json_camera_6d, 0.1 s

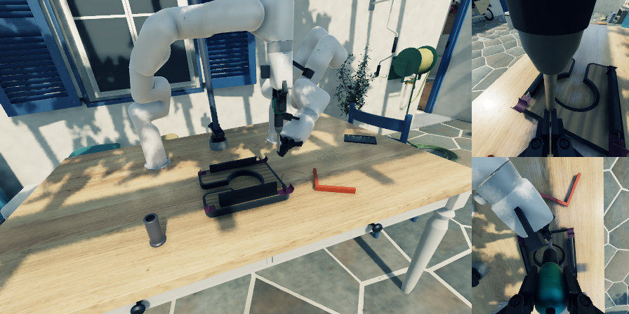R 141 -177 690, 9 88 46, 10 45 -89, 36. L 177 -28 787, -60 78 -19, -63 -31 71, 2. Camera 487, -8 -89 -46
{"right": {"position": [0.141, -0.177, 0.690], "rotation": [0.991, -0.123, 0.053, 0.103, 0.450, -0.887], "gripper": 0.036}, "left": {"position": [0.177, -0.028, 0.787], "rotation": [-0.495, -0.546, -0.676, -0.628, -0.313, 0.713], "gripper": 0.002}}

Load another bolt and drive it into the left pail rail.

{"right": {"position": [0.141, -0.178, 0.690], "rotation": [0.991, -0.123, 0.053, 0.104, 0.454, -0.885], "gripper": 0.000}, "left": {"position": [0.177, -0.027, 0.788], "rotation": [-0.496, -0.545, -0.676, -0.628, -0.313, 0.712], "gripper": 0.016}}
